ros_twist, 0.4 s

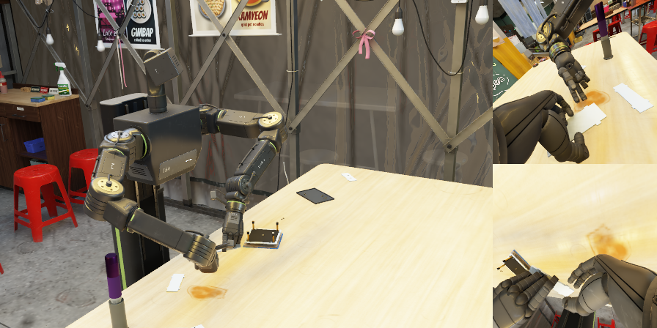R 430 -212 106, -54 84 0, 0 0 -100, 22, tips 13 22 105, 20 56 106, 5 57 106, -8 34 55, -18 33 50. L 423 -152 88, -22 -14 -97, -57 82 1, 18, tips 13 -19 90, 14 -62 91, 5 -37 58, -8 -34 52, -18 -34 46. Base. Camera 1333 -1296 837, -55 78 -31, 82 56 -5

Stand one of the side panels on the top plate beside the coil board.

right_twist: {linear: {x: 0.007, y: 0.002, z: -0.002}, angular: {x: 0.00, y: 0.00, z: 0.00}}
right_gripper: {position: 0.022}
right_thumb: {thumb_x: 0.000, thumb_y: 0.000, thumb_z: 0.000}
right_index: {index_x: 0.000, index_y: 0.000, index_z: 0.000}
right_middle: {middle_x: 0.000, middle_y: 0.000, middle_z: 0.000}
right_ring: {ring_x: 0.000, ring_y: 0.000, ring_z: 0.000}
right_little: {little_x: 0.000, little_y: 0.000, little_z: 0.000}
left_twist: {linear: {x: 0.000, y: -0.001, z: 0.009}, angular: {x: 0.00, y: 0.00, z: 0.01}}
left_gripper: {position: 0.016}
left_thumb: {thumb_x: 0.000, thumb_y: 0.000, thumb_z: 0.000}
left_index: {index_x: 0.000, index_y: 0.000, index_z: 0.000}
left_middle: {middle_x: 0.000, middle_y: 0.000, middle_z: 0.000}
left_ring: {ring_x: 0.000, ring_y: 0.000, ring_z: 0.000}
left_little: {little_x: 0.000, little_y: 0.000, little_z: 0.000}
cmd_vel: {linear: {x: 0.000, y: 0.000}, angular: {z: 0.000}}
